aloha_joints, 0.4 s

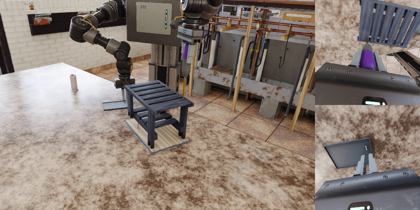R joints 80 7 -119 114 -65 -21 154, 356 -79 45, 0 1 -100, -65 76 1, 10. L joints 128 33 -128 94 -70 30 -79, 562 311 376, 3 -3 -100, -71 -71 0, 33. Torso joints 781. Base. Camera 1478 517 624, -85 -30 -44, -35 94 3
[2.233, 0.569, -2.237, 1.633, -1.224, 0.522, -1.377, 0.30, 1.395, 0.122, -2.069, 1.981, -1.142, -0.364, 2.681, 0.09, 0.781, 0.000, 0.000, 0.000]

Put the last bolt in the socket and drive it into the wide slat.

[2.225, 0.574, -2.236, 1.639, -1.220, 0.514, -1.375, 0.00, 1.389, 0.111, -2.073, 1.972, -1.152, -0.369, 2.710, 0.09, 0.781, 0.000, 0.000, 0.000]
